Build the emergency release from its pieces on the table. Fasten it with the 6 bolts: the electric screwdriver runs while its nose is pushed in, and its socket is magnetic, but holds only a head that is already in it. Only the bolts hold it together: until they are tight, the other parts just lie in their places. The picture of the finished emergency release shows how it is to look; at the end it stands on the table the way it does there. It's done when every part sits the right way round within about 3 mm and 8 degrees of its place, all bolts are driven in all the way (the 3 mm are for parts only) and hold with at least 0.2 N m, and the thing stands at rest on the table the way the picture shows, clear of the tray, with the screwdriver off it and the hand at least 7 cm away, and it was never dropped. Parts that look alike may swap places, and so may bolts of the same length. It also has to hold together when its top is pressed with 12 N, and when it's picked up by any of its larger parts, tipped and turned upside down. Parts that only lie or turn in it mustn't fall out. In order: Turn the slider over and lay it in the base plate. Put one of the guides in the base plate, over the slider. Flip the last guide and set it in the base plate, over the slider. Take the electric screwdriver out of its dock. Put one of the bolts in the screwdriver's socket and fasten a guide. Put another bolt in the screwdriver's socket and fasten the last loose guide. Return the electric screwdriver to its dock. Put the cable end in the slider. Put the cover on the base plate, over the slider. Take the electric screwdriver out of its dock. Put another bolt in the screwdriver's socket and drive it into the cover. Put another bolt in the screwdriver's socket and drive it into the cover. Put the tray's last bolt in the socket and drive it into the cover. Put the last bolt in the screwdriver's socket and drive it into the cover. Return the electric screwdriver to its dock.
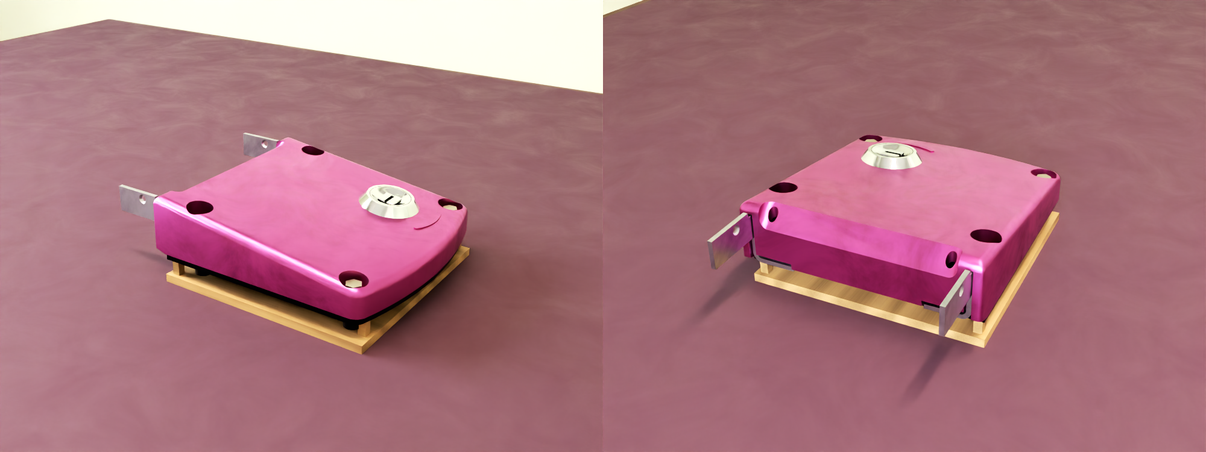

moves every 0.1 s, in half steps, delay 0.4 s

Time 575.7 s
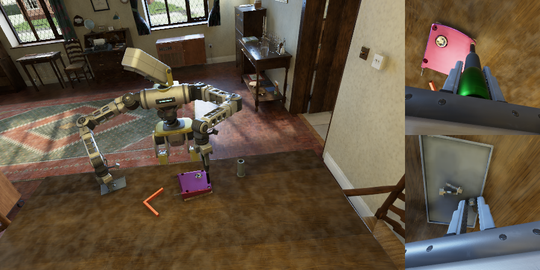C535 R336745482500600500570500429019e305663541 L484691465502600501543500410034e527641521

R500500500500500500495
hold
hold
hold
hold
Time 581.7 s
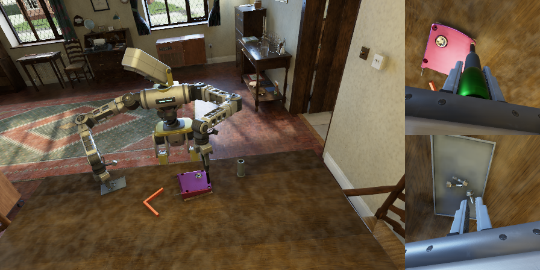C535 R334740483500600501570500429013e304660543 L484691465502600501543500410034e527641521

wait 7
R497504500
R497516500498496501500
R497524500500492500500
R496522501500494500500
R496518501
R500514500500498500500
R502510499
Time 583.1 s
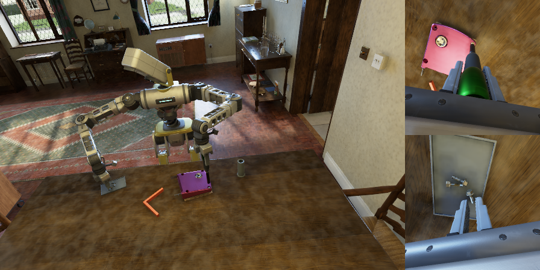C535 R334741483500600500571500430013e304661543 L484691465502600501543500410034e527641521

R500506500
hold
hold
hold
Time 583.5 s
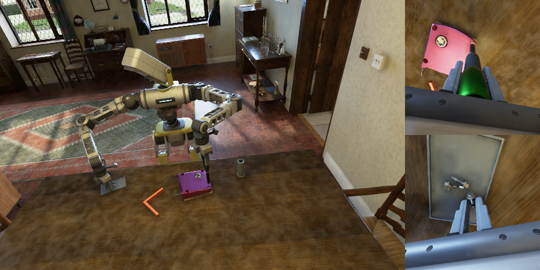C535 R333746483500600500573500432013e304662542 L484691465502600501543500410034e527641521

R500504500500500500487
hold
hold
hold
hold
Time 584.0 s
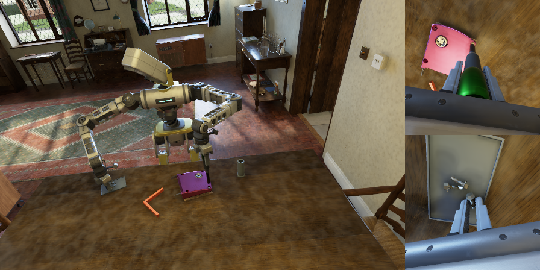C535 R333746482500600500574499432010e304662542 L484691465502600501543500410034e527641521

hold
hold
hold
hold
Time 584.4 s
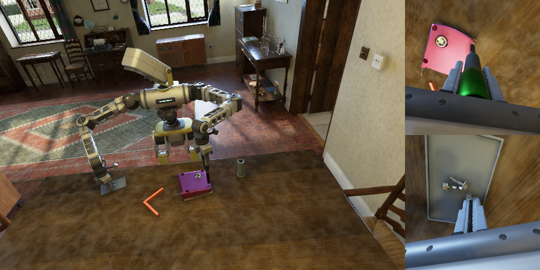C535 R333746482500600500574500432005e304662542 L484691465502600501544500410034e527641521

hold
E513501
E540501
E574502
E604503
E622504
E624504
E609503
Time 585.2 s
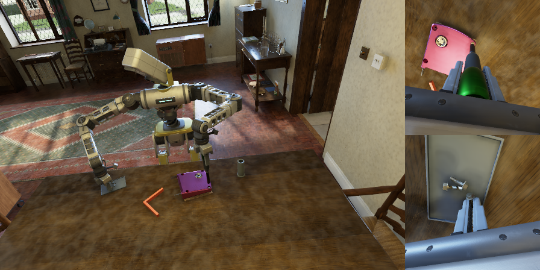C535 R333746482500600500574500432005e304662542 L484691465502600501543500410034e527641521

E579502
hold
hold
hold
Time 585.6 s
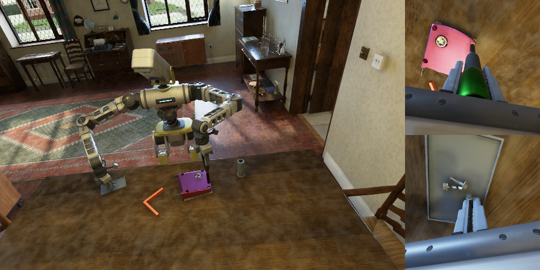C535 R333746482500600500574500432005e304662542 L484691465502600501543500410034e527641521

hold
hold
hold
hold
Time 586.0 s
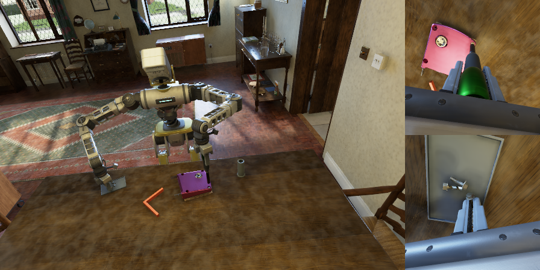C535 R333746482500600500574500432005e304662542 L484691465502600501543500410034e527641521

hold
R500492502 L490494503500502500500
R500478502 L477490506500506500500
R510460499502500498500 L459482510500512500500
R524450496507502493500 L442474512500516500500
R547460495514504485500 L426470515500518500500
R573476495518504478500 L416470518500520500500
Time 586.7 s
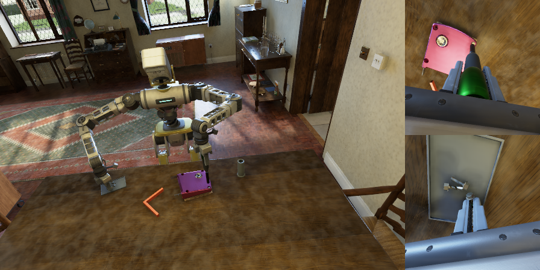C535 R333745483500600500574500432005e304662542 L483691465502600501543501409034e527641520

R589488497523504474500 L412470519500522500500
R593490495523504472500 L412468519500522500500
R595490495523504472500 L414468518500522500500
R595490497525504474500 L416468518500522500500
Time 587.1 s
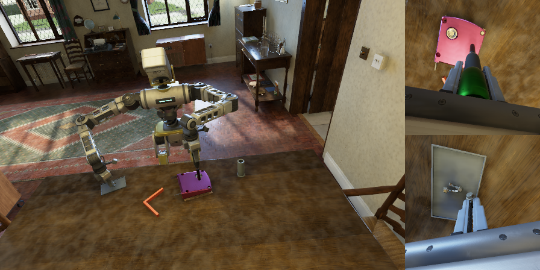C535 R343736482510599509572499431005e306662539 L467685468502600501529500404034e519638516

R595488495525506474500e541524456 L422468516500520500500
R595486493523506472500 L430470513500518500500
R595484493523504472500 L447476509500516500500
R597484496523504472500 L461484504500510500500
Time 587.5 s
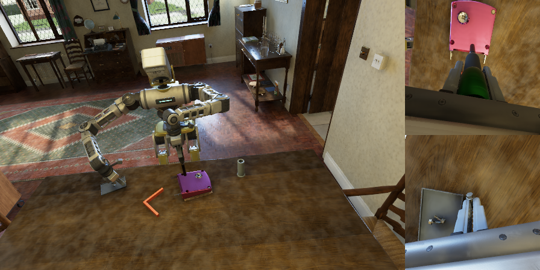C535 R364734481530592525570497428005e313669529 L448678472503600501513500401034e507634510

R597484494523506474500 L478490502500506502500
R595484493523506474500
R593482493523506472500
R591482493523506472500
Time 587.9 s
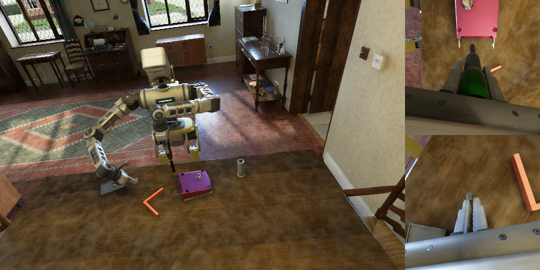C535 R384730480549578539566496425005e323675521 L436673474503600501502501400034e497631508

R589484493523504472500
R589484493523504474500
R589482491523506474500
R587480493523506474500
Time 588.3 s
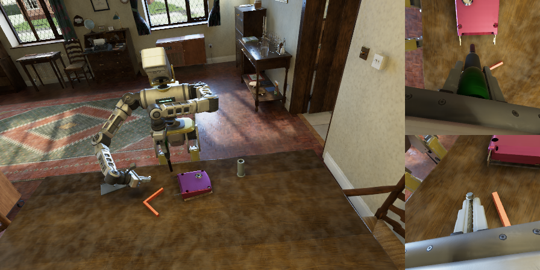C535 R405726478565559549562497422005e336681514 L435673474502600501501501400034e496631508

R581482494523504474500
R573484493520504478500
R551482495514504485500
R522478498505502492500
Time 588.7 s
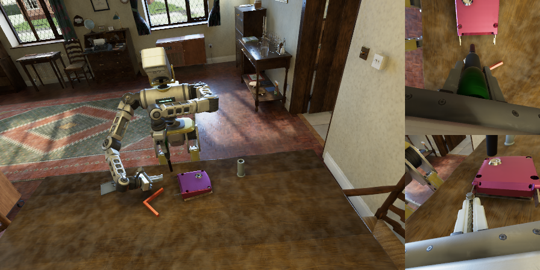C535 R421723476575539554559498420005e348685510 L435673474502600501501501400034e496631508

R504482498
hold
R498496500 L500498500
hold
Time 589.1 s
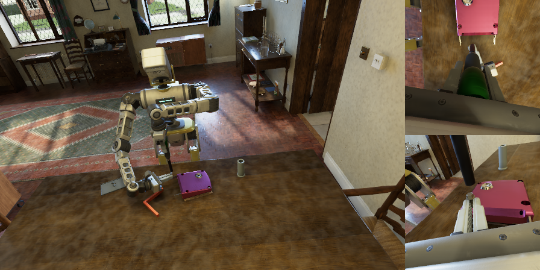C535 R435719475580521556557500418005e363687508 L435673474502600501501501400034e496631508

R500500500
hold
hold
hold
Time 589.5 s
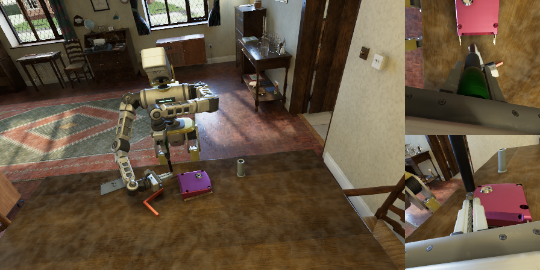C535 R434717475580520556557500418005e362687508 L435673474502600501501501400034e496631508

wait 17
R504496500
R506494501
R506492501
R502494500
R500494500
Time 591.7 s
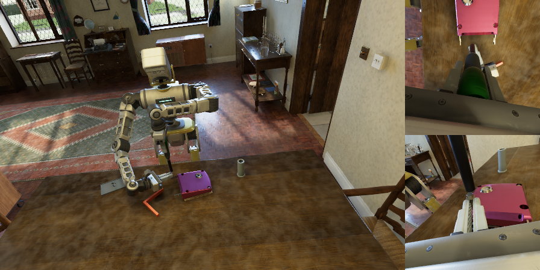C535 R435717475580520556557500418005e362687508 L435673474502600501501501400034e496631508

R500492500
R500490500
R500488500
R500488500
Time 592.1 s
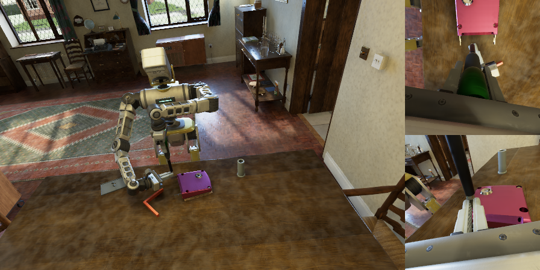C535 R436716475580520556557500418005e362687508 L435673474502600501501501400034e496631508

R500490500
R500490500
hold
hold
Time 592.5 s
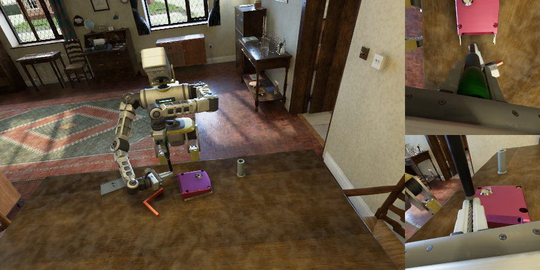C535 R435715475580521556557500418005e361686508 L435672474502600501501501400034e496631508

hold
hold
hold
hold
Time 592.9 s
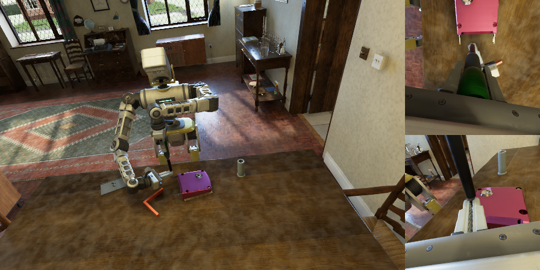C535 R436714475580521556557500418004e360686508 L435672474502600500501500400034e496630508

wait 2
R500494500
R498492498
hold
R498492498
hold
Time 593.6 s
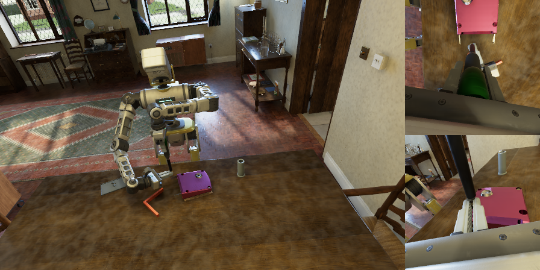C535 R436714475580521556557500418005e360686508 L435672474502600500501500400034e496631508

R502496500
L500506500498500500500
R502496502
L498506500
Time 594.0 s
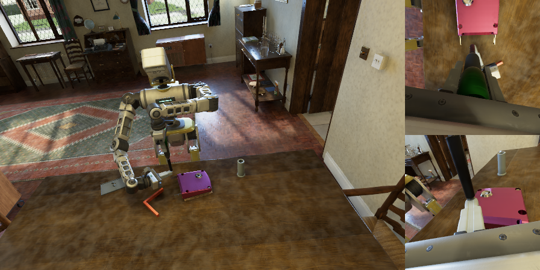C535 R435713475580521556557500418000e360686508 L435672474503600501501501400034e496631508

R500498502502500498500
hold
hold
hold
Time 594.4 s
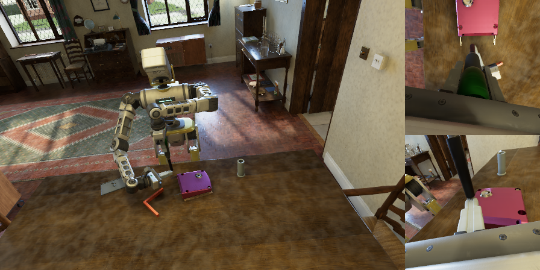C535 R435713475580521556557500418000e360686507 L435672475503600501501501400034e496630508

R502504504
R502512504
R500518504
R498520502
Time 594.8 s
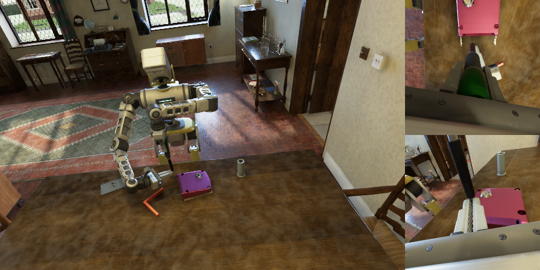C535 R435713475581521556557500418005e360686507 L435672475503600502501502400034e495631508

R500516500
R500512500
hold
hold
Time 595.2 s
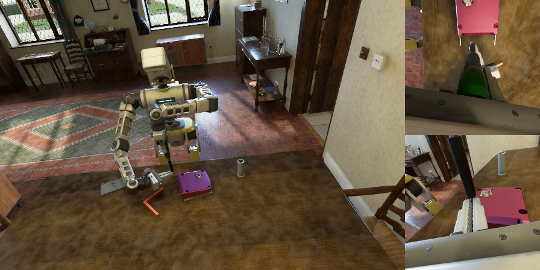C535 R435715475580520556557500418005e362687508 L435673474503600500501500400034e496631508

hold
hold
hold
hold
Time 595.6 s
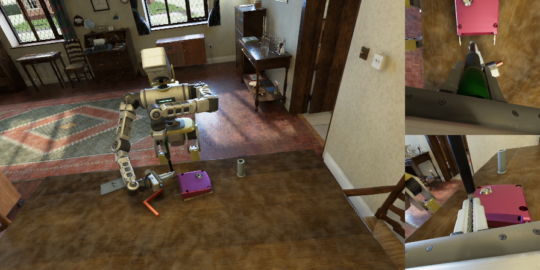C535 R435717475580520556557500418005e363687508 L435673474503600500501500400034e496631508

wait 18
R502500500500500498500
R504498498501500492500
R506496499499500486500
R506494499
R502494500500500496500
R500494500
R500494500
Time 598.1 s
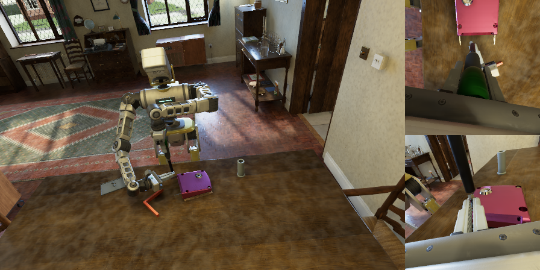C535 R436717475581517556557498418005e365687508 L435673474503600500501500400034e496631508

R500492500
R500492500
R500494500
R500494500
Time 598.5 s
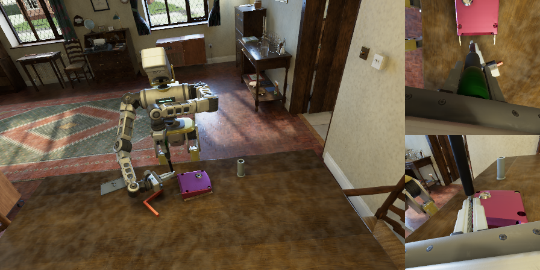C535 R436716475582514556557496418005e365687508 L435673474503600500501500400034e496631508

hold
R500494502
hold
hold
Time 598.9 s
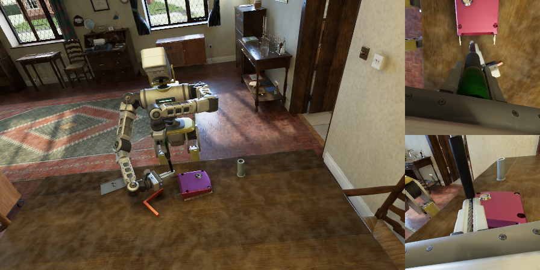C535 R436714474582514556557496418005e364687508 L435673474503600500501500400034e496631508

hold
hold
hold
hold
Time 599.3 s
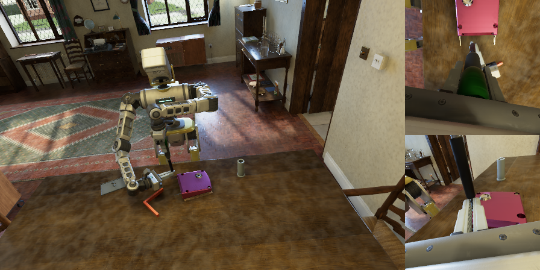C535 R436714475582515556557496418005e363687508 L435673474503600501501501400034e496631508

hold
R500498500
R500502500
R502506498500500500514
R502506498500500500512
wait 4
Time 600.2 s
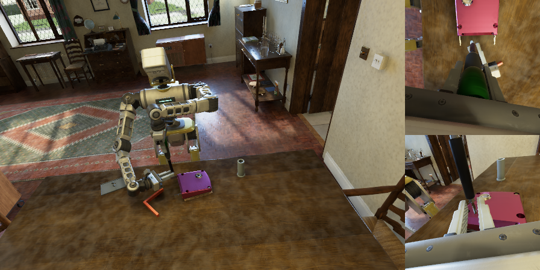C535 R437714474582514556557496418019e364687508 L435673474503600500501500400034e496631508

hold
hold
hold
hold
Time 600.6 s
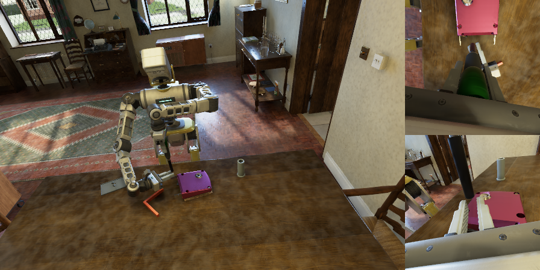C535 R436715474582514556557496418017e364687507 L435673474503600500501500400034e496631508

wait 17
R489500493 L504490498
R473498485500500500503 L511482493
R458494478502502504500 L530496477
R448496475503504510495 L550522461
R449502485508506521500 L562538446
R456508500511510529500 L564538438
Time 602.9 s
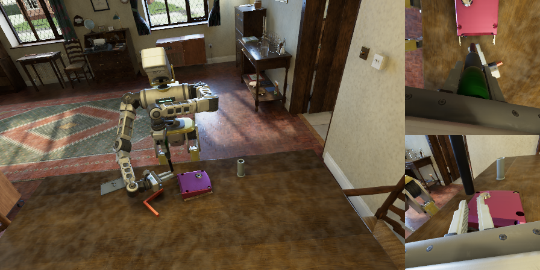C535 R435715473582514556557496418017e365687507 L436672474503600500501500400034e496631508

R457512508511512531500 L562542444
R455512508511512533500 L553544453
R455512510513512533500 L533540471
R453510511513512533500 L511532489
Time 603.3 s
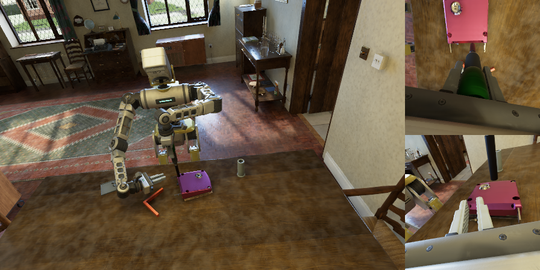C535 R425714469582521554554506416015e360684506 L446677465503600501501501400034e500633509

R452510513513510533500 L500518500
R453512511513510531500
R455514510511512531500e457476512
R457512510511514531500 L498496500
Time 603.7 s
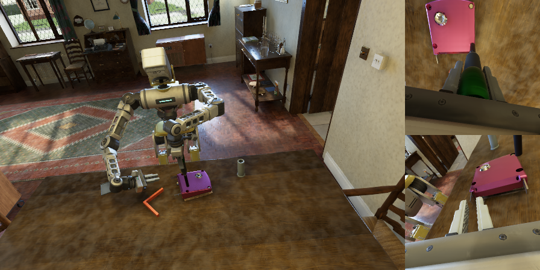C535 R415717471579537549542526413015e346683510 L456686456503600501501501400034e503638509

R457510510511516531500 L498496500
R457510512509518531500
R453508511507518531500
R451508511507518531500
